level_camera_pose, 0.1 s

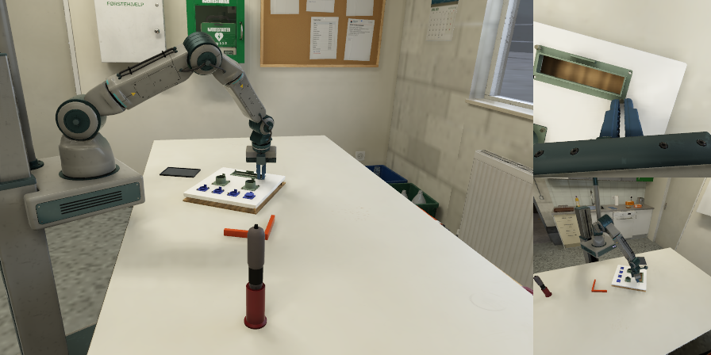R -12 519 1438, 0 97 24, 100 0 -1, 6. Base. Camera 569, 1 34 94, 100 -2 0
R497630610500597524600500499006 B500500500

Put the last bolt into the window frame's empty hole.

R497630610500597524600500499000
